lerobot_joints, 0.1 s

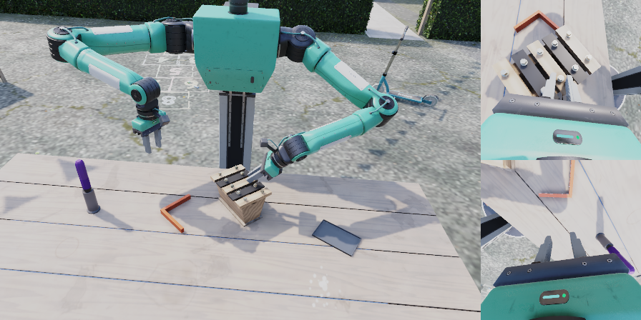R joints 96 56 -106 121 -93 79 5, 483 -250 1011, 0 0 -100, 87 -50 0, 37. L joints 53 51 -80 112 -87 47 129, 469 96 897, -6 -69 -72, -99 11 -3, 21. Torso joints 710. Base. Camera 1412 95 1659, -81 -4 -59, -7 100 4
{"right_j1.pos": 96.1, "right_j2.pos": 56.1, "right_j3.pos": -105.6, "right_j4.pos": 121.5, "right_j5.pos": -92.7, "right_j6.pos": 79.2, "right_j7.pos": 4.9, "right_grip.pos": 34, "left_j1.pos": 53.1, "left_j2.pos": 51.3, "left_j3.pos": -79.7, "left_j4.pos": 112.1, "left_j5.pos": -86.7, "left_j6.pos": 46.9, "left_j7.pos": 129.3, "left_grip.pos": 19, "t1.pos": 710.4, "forward.pos": 0.0, "left.pos": 0.0, "turn_left.pos": 0.0}

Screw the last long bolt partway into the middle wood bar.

{"right_j1.pos": 96.0, "right_j2.pos": 56.1, "right_j3.pos": -105.6, "right_j4.pos": 121.5, "right_j5.pos": -92.7, "right_j6.pos": 79.2, "right_j7.pos": 4.9, "right_grip.pos": 34, "left_j1.pos": 54.2, "left_j2.pos": 50.8, "left_j3.pos": -80.3, "left_j4.pos": 112.4, "left_j5.pos": -88.6, "left_j6.pos": 48.2, "left_j7.pos": 131.7, "left_grip.pos": 23, "t1.pos": 710.5, "forward.pos": 0.0, "left.pos": 0.0, "turn_left.pos": 0.0}
